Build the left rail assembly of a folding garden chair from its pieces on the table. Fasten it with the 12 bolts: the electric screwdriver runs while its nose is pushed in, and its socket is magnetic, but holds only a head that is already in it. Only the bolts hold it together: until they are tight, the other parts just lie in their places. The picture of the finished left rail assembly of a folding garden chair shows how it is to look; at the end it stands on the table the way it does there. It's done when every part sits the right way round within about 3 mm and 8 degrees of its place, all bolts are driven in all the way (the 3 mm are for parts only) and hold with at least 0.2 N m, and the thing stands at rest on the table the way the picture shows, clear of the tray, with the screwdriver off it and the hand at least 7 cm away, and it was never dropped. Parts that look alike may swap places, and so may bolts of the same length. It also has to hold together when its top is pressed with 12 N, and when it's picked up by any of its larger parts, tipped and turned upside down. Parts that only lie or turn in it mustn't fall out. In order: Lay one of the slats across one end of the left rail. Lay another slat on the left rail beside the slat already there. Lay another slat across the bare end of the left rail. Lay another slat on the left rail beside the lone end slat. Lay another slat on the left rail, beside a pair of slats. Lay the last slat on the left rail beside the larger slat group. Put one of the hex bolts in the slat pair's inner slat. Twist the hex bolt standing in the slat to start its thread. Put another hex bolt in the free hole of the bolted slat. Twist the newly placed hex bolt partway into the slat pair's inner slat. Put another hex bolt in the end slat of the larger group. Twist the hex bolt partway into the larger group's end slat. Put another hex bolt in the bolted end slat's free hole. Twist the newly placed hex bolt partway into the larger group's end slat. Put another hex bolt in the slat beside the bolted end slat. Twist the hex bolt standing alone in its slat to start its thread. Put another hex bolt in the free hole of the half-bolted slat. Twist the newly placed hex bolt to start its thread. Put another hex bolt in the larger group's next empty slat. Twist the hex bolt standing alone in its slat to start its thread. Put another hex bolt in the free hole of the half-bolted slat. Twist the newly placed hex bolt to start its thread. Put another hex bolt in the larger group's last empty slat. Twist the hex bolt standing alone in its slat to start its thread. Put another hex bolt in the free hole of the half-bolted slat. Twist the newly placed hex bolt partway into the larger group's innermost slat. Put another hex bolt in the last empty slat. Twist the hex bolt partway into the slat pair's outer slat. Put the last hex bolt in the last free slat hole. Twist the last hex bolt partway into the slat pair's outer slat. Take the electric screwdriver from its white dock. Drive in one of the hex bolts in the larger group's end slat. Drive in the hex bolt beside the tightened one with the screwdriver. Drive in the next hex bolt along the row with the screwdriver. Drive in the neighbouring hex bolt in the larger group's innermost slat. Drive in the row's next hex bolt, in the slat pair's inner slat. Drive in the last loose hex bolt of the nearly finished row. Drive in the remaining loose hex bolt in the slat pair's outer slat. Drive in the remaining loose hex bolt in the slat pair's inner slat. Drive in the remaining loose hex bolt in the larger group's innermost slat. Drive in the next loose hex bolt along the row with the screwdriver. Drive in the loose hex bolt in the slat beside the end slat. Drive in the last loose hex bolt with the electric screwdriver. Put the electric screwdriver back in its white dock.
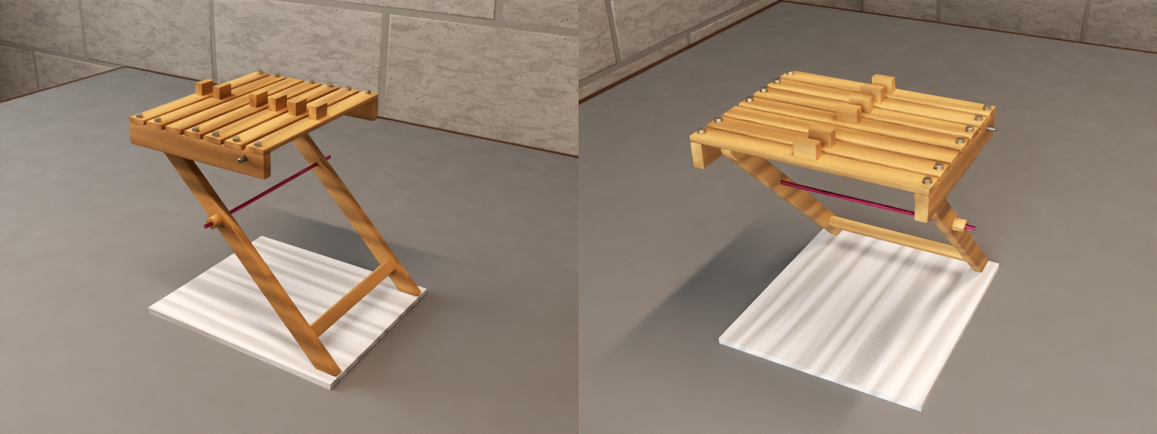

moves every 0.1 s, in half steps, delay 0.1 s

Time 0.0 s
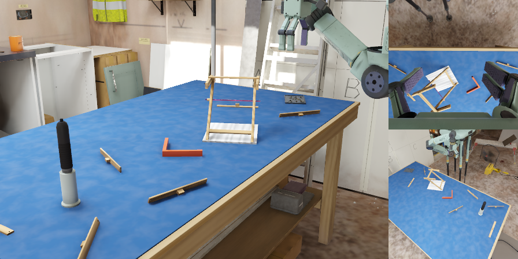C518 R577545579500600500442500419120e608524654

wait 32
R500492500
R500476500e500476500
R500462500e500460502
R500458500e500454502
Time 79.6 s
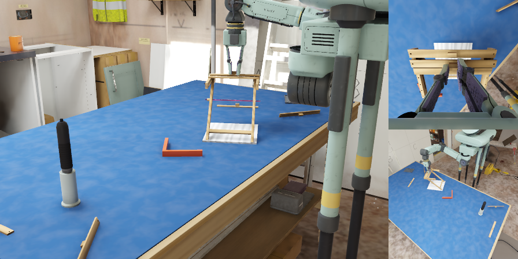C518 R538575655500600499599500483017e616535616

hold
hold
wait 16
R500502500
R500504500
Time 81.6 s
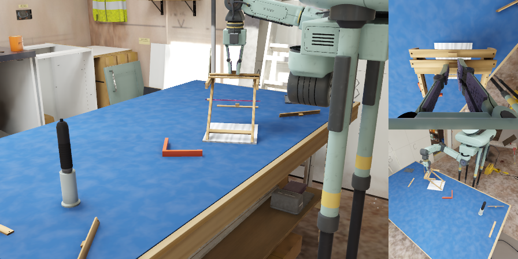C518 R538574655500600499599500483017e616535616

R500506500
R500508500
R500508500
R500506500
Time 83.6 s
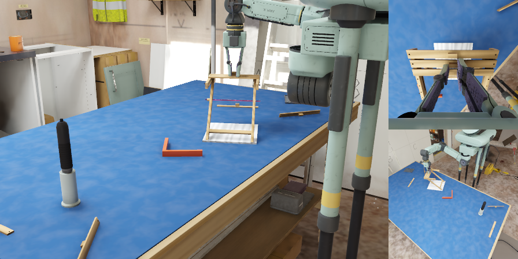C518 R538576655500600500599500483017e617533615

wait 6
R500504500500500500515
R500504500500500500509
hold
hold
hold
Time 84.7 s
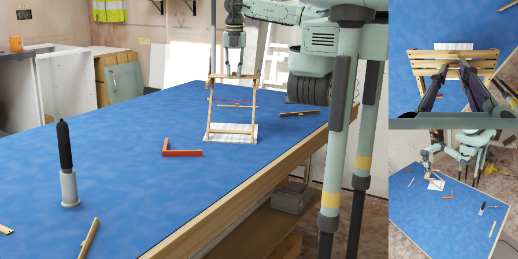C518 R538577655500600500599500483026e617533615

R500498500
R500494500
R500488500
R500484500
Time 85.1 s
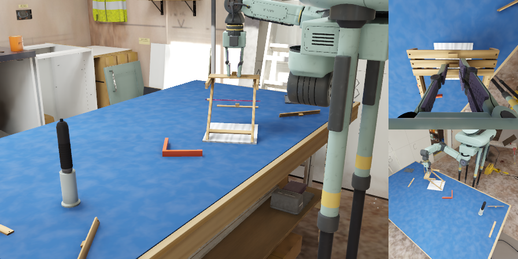C518 R538576655500600500599500483027e616532615

R500482500
R500482500
R500484500
R500490500
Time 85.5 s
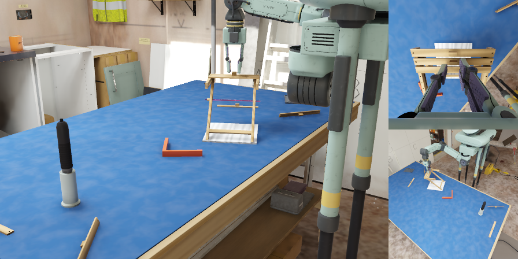C518 R538572655500600500599500483027e616531614

R500496500
hold
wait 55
R498498496500498500500
R494496492500498498506
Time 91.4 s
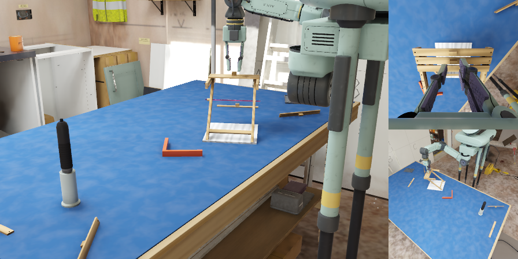C518 R538571655500600500599500483027e616530614

R486496478500494498500
R476496458500490500500
R468498438500484500500
R460502420500480500500
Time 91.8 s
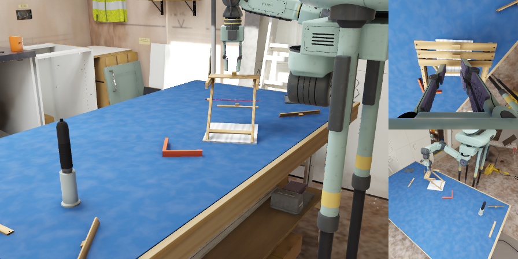C518 R534570649500600500599500489033e614529614

R454500412498478500500
R452496410498476500500
R452496410498476500500
R452498408500476500500
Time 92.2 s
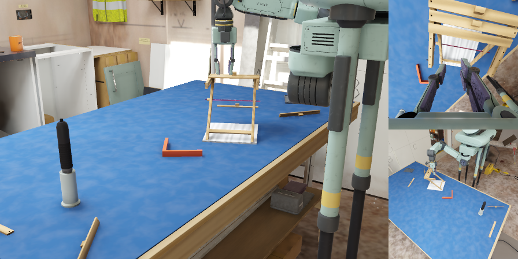C518 R524570630501600500600499506033e610526615

R454500410500478500500e462494510
R454502410498478500500
R454506408498476500500
R453508406498476500500e444498514
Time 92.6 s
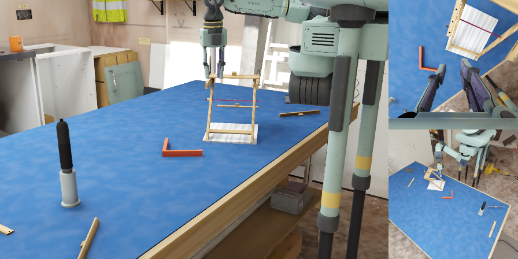C518 R514570611501600500597499522033e601525617

R451512400498476500500e430520524
R451514400498476502500e424522522
R451516402498476502500
R453514404500478500500
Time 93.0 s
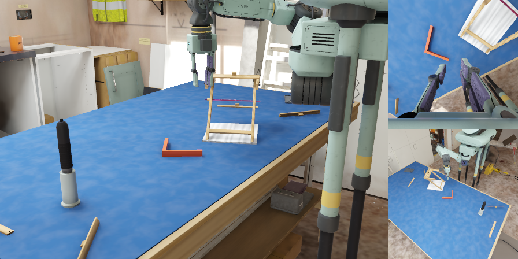C518 R504573591501600500592499539033e585526620

R456516408500478500500e414498498
R452516408498476500500e400526505
R454516410498476500500e398526499
R453514406498476502500
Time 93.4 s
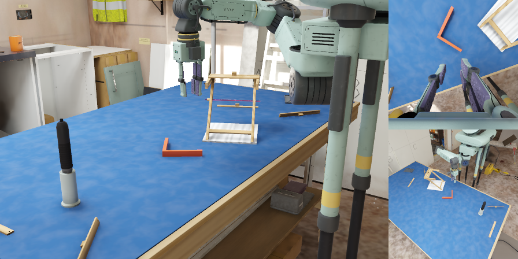C518 R496576574502600500585498552033e571527620

R456512408500478502500
R451514404500476502500
R451518406500476500500e402508465
R453518406498476500500e394536465
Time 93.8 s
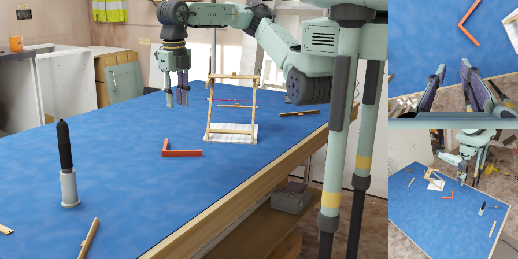C518 R486579554501600501575499566033e550527615

R456516408498478502500e400534459
R456512410500478502500
R456510408500476502500
R453510406498476502500
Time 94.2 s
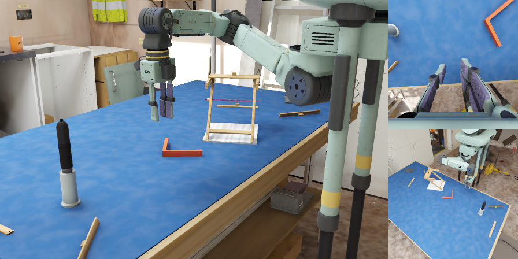C518 R476582534501600501563499578033e529531605

R451512404498476500500
R451514402500478500500e426512420
R451514402500478502500
R451514406498476502500
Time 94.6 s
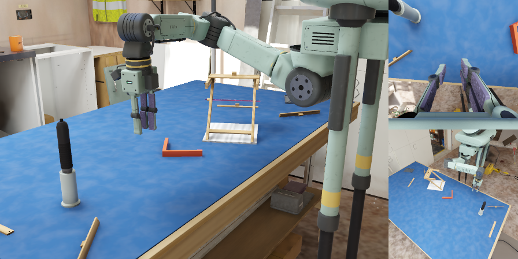C518 R466585514502600501548498588033e513533590

R452514408498476502500
R452514408500476502500
R452514408500476502500
R449514406498476502500
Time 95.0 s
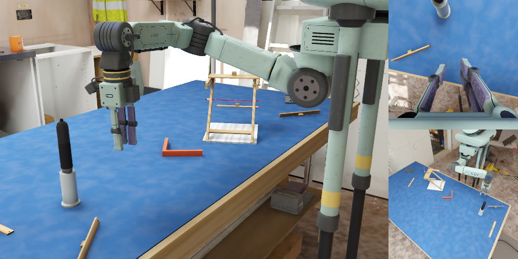C518 R455588492502600501530498595033e498536566

R454524410498478502500
R458536414500480502500
R462552422500482502500
R464562432498482504500
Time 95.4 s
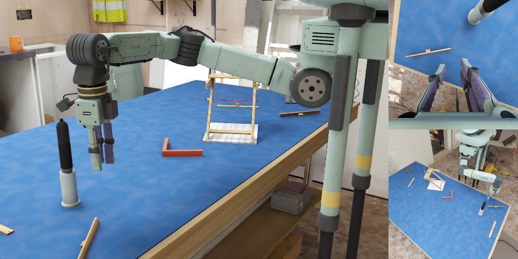C518 R446593475502600501516498599033e494540550

R468572440498484502500
R470578444498486502500
R472578448500486502500
R472570454500488502500
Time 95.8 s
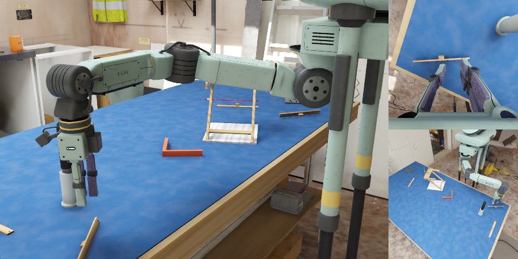C518 R440608461502600501505499600033e491549534

R476554464498490502500
R484534478498494502500
R490516490
R496506496
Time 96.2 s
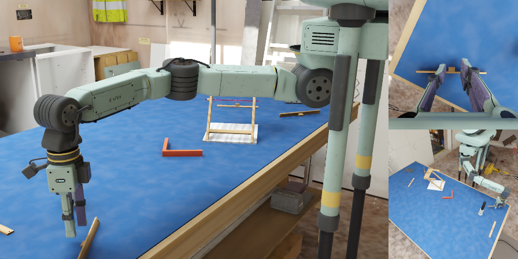C518 R435620453501600501497499600033e491557522

R498502500500500502500
hold
hold
hold
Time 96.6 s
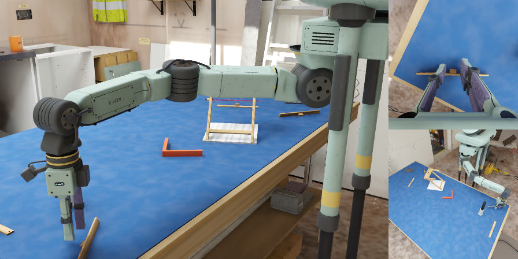C518 R435620453500600501497499600033e491557522

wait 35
R500502500
R500506500
R502512500500502500500
R504516500500504500500
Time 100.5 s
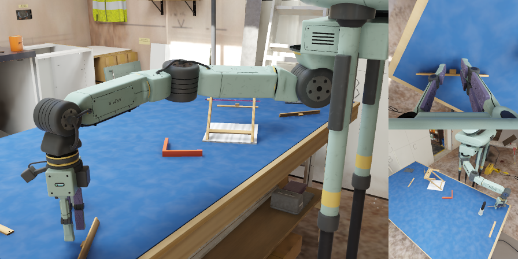C518 R435621453500600501497499600033e491557522

R504518500
R504520500500502500500
R506518500
R508514500
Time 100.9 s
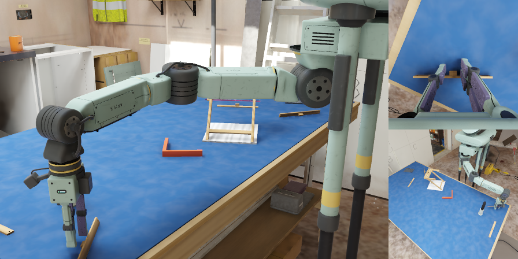C518 R436625453500600501499499600033e491558523

R512506500
R518504500
R520502502
R520502502
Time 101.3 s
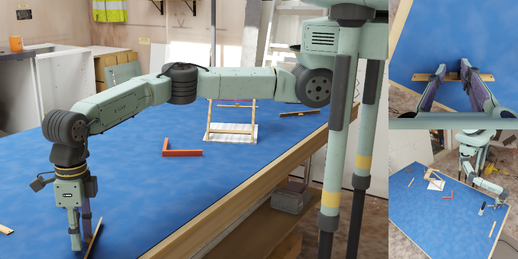C518 R439626453500600501499499600033e491559526

R520500500
R520500500
R514500500
R508500500
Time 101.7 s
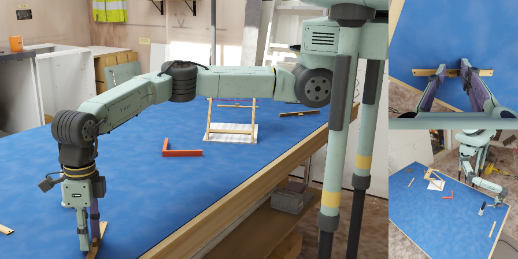C518 R443626453500600501499499600033e490558529

hold
hold
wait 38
R502500500
R504500500
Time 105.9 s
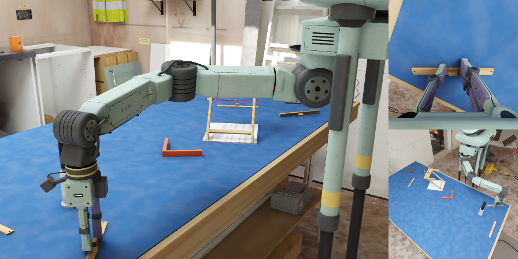C518 R444626453500600501499499600033e490558529

R508500500
R514500500
R516498500
R516498500
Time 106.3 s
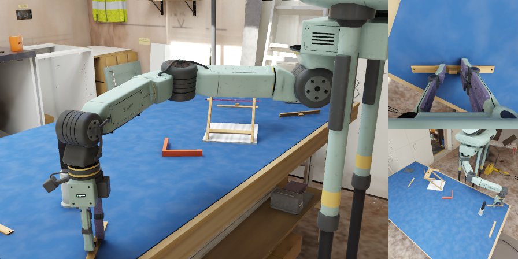C518 R446626453500600501499499600033e490558531

R514500500
R510500500
hold
R502500498
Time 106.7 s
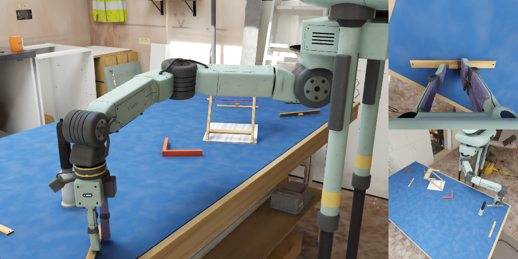C518 R448626453500600501499499600033e490557532

R500500498500500500479
hold
R500500500
hold
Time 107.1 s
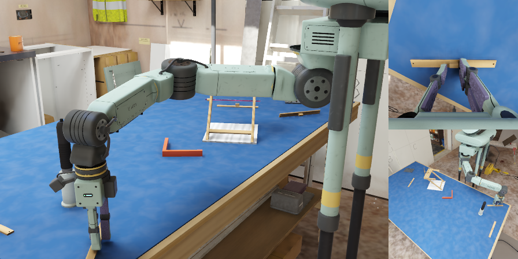C518 R448626452500600501499499600019e490557532

hold
hold
R500500500500500500493
R500500500500500500504
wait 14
R500496500
R500490500
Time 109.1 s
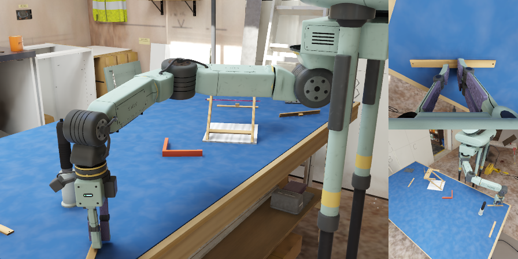C518 R448626452500600501499499600017e490557532

R500480504
R502472508
R508466522498496500500
R516462538500492498500
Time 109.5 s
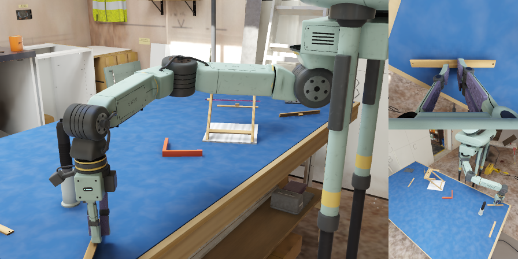C518 R449622454500600501499499600017e490554535

R526460562500486498500
R538462576500482498500e508482590
R544466586500480500500
R544470590502480498500
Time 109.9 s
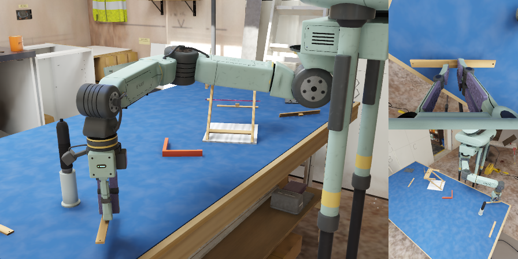C518 R454614465500600500490500600017e491551547

R541468594502480498500
R539470594500480498500
R539470594500480498500
R541468600502478498500
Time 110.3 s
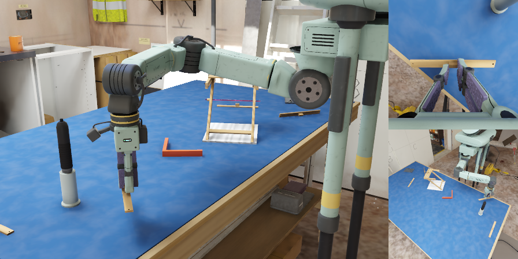C518 R464607486499600500474500597017e499545573

R543468600502478498500
R547468598500478498500
R547468594500480498500e556498586
R544472592502480498500
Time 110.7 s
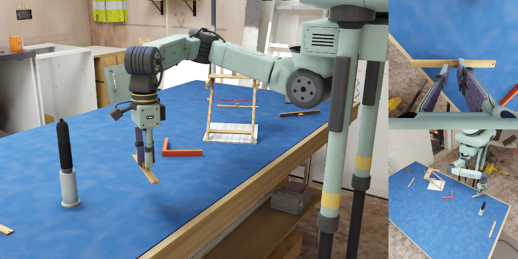C518 R473600507499600500459500591017e511543592

R542474590502478498500
R544472590502478498500
R544468590500480498500
R542468588500480498500
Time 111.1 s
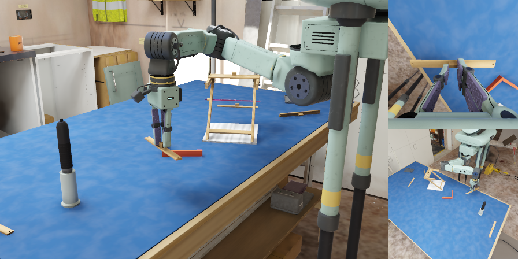C518 R483594526499600500446500584017e526543608

R540468588502480498500e584496554
R542468590502478498500e596480549
R542468592502478498500
R541464596500478498500e608476539
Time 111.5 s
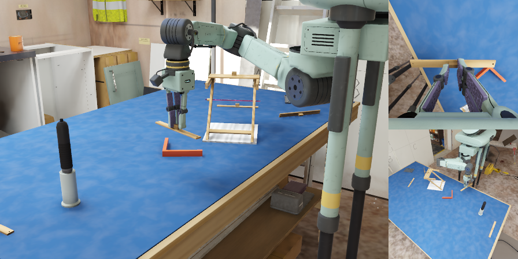C518 R490588542500600500435500576017e540542616

R535468598500480498500e608480531
R533466602500480498500e612474521
R533468598500480498500e600488517
R535468596502480500500e596490511
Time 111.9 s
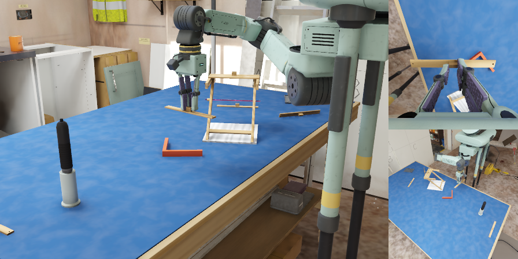C518 R499580565500600500423500564017e568538624

R538468590502480500500e594488503
R544466590502480500500e594482495
R548468590500480498500e594484491
R552472590500480498500e592488486
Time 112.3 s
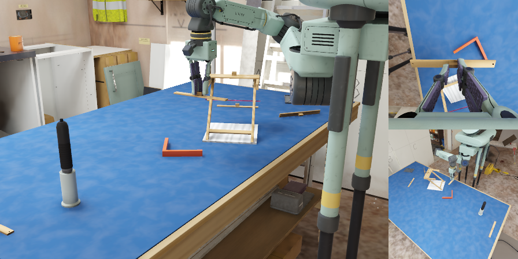C518 R507574582500600500416500553017e584536624

R552478590500478500500e588492482
R548484584502478500500e576490482
R548494592502478498500e570492480
R547502598502478498500e564498480
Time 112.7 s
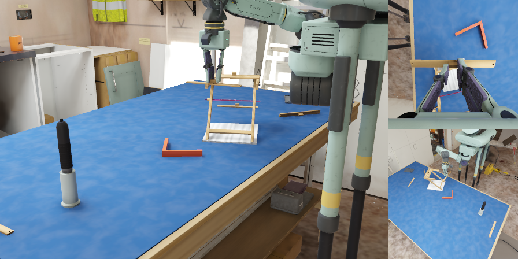C518 R519569603500600500407500538017e606534620

R545504602500478500500e556498478
R543500598502480500500
R538498584502482500500e534494484
R532500568502484500500e528484482
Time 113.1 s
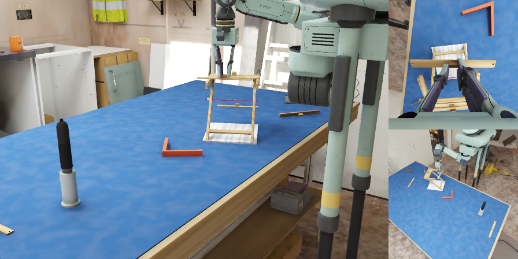C518 R527569621500600499403500525017e614535617

R522500544502490500500
R514502524502494500500
R506502510
hold
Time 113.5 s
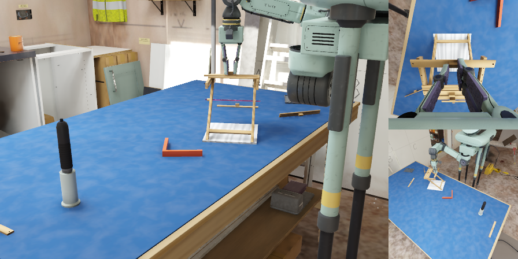C518 R533570632500600500401500517017e618533614

hold
hold
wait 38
R502504500
R502510500
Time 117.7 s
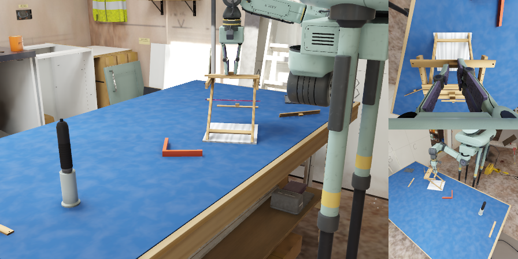C518 R533570632500600500401500517017e618534614

R502514500500498500500
R502516500
R502518500
R502518500
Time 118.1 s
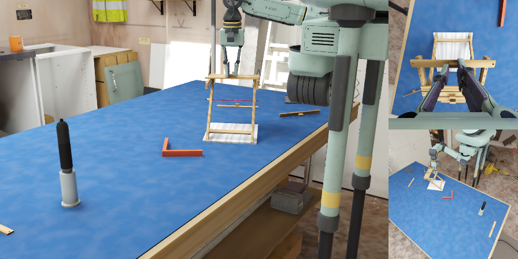C518 R533572632500600500401500516017e619535615

R502514500
R500510500
R500506500
hold
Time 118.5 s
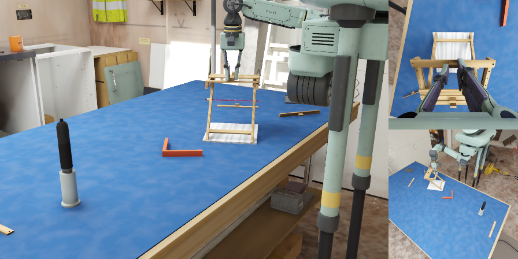C518 R534575632500600500401500516017e620536615

R500502500
R500502500
hold
R500502500
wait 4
Re494530514
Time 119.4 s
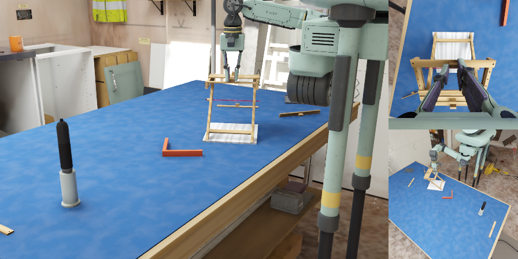C518 R534576632500600500401500516017e620537615

hold
hold
hold
hold
hold
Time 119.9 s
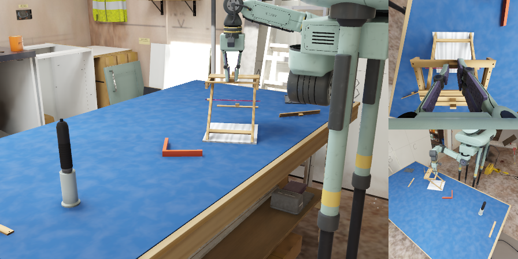C518 R534576632500600500401500516017e619541617

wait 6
R500502500500498500515
R500502500500498500509
hold
hold
hold
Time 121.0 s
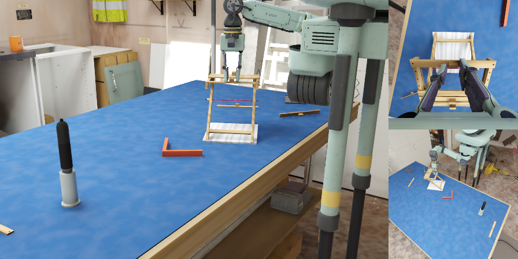C518 R534576632500600500401500515027e619541617

R500496500e500486494
R500492500e502476490
R500488500e500472490
R498484500e500472490
